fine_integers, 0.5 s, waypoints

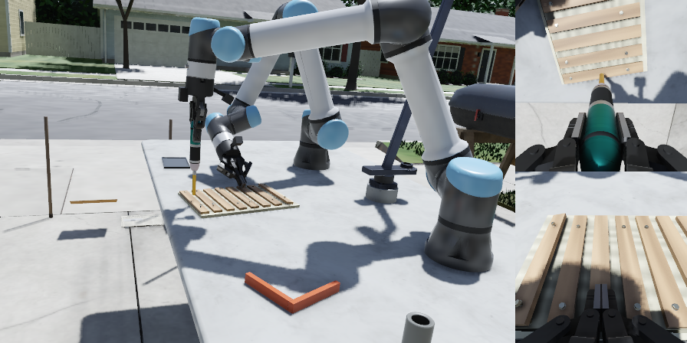R 450 -119 37, -15 84 -52, 98 18 0, 0. L 623 -4 214, 4 -1 -100, 0 100 -1, 29. Camera 846 1185 443, -31 -91 -26, -95 31 7
45001,-11880,3677,-14312,-17108,-8074,0,62317,-425,21370,16,31009,-192,2944

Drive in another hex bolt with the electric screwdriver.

44891,-11864,3093,-14414,-17195,-7932,0,61473,4729,21327,3,31047,-85,1980
